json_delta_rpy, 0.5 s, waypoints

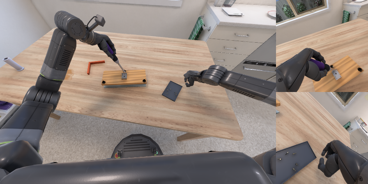R 471 -353 57, 0 0 -100, 99 -12 0, 1, tips 17 36 106, 18 59 108, 7 44 74, -10 40 66, -21 39 60. L 578 110 224, -8 -36 -93, -99 13 3, 22, tips 15 -26 124, 24 -62 125, 6 -65 125, -10 -43 57, -22 -42 51. Base. Head -3 53. Camera 108 -6 557, 53 -3 -85, -6 -100 0

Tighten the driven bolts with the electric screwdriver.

{"right": {"position": {"x": -0.2, "y": 0.0, "z": 0.1}, "thumb": {"thumb_x": 0.0, "thumb_y": -0.2, "thumb_z": 0.1}, "index": {"index_x": -0.1, "index_y": 0.0, "index_z": 0.0}, "middle": {"middle_x": 0.0, "middle_y": 0.0, "middle_z": 0.1}, "ring": {"ring_x": 0.0, "ring_y": 0.1, "ring_z": -0.3}, "little": {"little_x": 0.2, "little_y": -0.1, "little_z": 0.0}}, "left": {"position": {"x": -0.1, "y": 0.1, "z": 0.5}, "grip": 0.08, "thumb": {"thumb_x": 0.7, "thumb_y": -22.4, "thumb_z": -7.4}, "index": {"index_x": -1.4, "index_y": 9.7, "index_z": -3.4}, "middle": {"middle_x": -0.3, "middle_y": 11.6, "middle_z": -4.5}, "ring": {"ring_x": 0.2, "ring_y": 0.1, "ring_z": -0.6}, "little": {"little_x": 0.3, "little_y": 0.0, "little_z": -0.1}}}
